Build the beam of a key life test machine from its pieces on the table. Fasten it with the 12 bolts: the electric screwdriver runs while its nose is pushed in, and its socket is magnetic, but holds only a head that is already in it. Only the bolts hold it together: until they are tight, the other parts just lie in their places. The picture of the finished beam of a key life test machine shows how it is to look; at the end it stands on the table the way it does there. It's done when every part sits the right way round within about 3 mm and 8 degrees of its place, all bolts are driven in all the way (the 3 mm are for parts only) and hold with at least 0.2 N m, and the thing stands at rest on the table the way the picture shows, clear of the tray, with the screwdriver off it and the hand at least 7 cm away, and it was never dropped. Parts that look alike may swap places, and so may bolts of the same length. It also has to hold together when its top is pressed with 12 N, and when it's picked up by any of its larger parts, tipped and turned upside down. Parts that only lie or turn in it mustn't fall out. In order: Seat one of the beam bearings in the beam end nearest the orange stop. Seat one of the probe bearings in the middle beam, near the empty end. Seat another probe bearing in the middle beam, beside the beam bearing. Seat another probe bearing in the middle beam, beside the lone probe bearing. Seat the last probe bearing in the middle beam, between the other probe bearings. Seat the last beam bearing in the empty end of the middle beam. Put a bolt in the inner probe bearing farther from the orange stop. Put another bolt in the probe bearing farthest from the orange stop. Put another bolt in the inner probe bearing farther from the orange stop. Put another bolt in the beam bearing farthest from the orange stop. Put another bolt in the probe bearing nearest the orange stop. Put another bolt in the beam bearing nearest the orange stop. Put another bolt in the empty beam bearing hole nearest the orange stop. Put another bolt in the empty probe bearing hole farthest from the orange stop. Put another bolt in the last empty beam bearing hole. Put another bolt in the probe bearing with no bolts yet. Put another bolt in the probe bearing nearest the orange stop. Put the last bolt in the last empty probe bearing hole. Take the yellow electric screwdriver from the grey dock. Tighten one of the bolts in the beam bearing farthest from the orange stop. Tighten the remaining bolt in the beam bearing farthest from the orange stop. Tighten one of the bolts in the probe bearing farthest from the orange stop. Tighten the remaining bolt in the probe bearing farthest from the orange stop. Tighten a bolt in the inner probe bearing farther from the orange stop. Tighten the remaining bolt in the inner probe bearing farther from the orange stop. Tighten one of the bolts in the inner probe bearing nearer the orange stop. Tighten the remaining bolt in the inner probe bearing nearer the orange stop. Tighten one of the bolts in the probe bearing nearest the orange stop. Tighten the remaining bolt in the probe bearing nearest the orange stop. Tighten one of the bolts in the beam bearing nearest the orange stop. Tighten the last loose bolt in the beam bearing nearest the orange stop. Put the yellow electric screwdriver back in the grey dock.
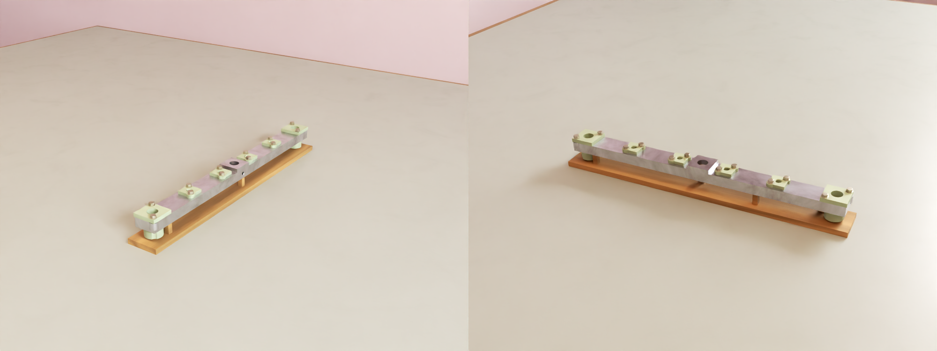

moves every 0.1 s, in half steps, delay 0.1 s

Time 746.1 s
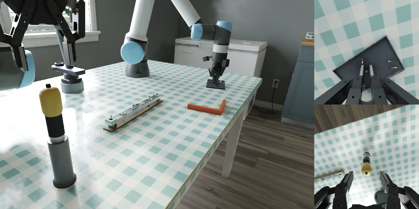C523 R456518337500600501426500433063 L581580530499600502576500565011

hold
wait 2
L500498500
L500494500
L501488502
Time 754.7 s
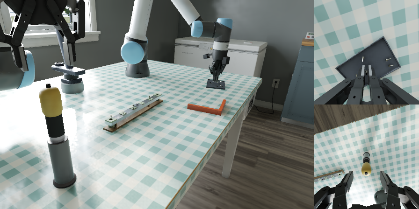C523 R456518337500600501426500433063 L581577530498600502576500565006

L493470493
L484460486500500504500
L469460473505496511500
L447474457511492517500
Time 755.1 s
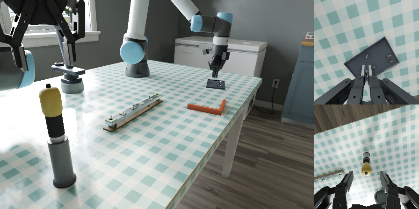C523 R456518337500600501426500433063 L578569527497600503575501566006

L431484447517488527500
L423490442517486532500
L418492438522482538500
L420492432522482538500
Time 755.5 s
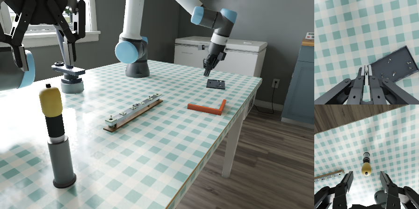C523 R456518337500600500426500433063 L562566515477596514568506573006

L420494432521482541500
L419496431520482539500
L418496429522480543500
L420494430520482539500
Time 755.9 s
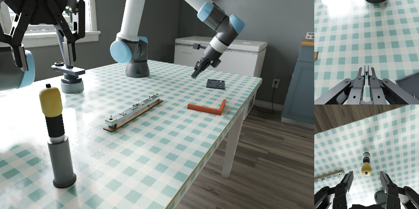C523 R456518337500600500426500433063 L544564500449583524555510583006

L420496430521482541500
L421496427522482538500
L418496426524480542500
L418492429520480539500
